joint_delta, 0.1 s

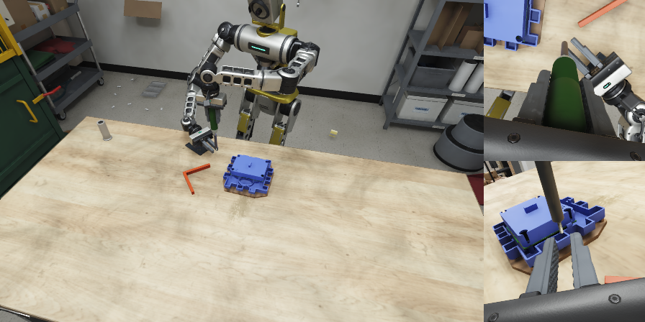R joints 36 22 -54 66 -46 43 -100, 510 25 86, 22 97 -14, 97 -22 1, 15. L joints 95 13 -85 69 -87 98 74, 515 44 269, -2 0 -100, 29 -96 0, 30. Torso joints 420. Base. Camera 1228 693 983, -58 -41 -71, -58 82 0

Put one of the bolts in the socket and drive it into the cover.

R510547481550469489512500 L514523509529512516509470 B500500500
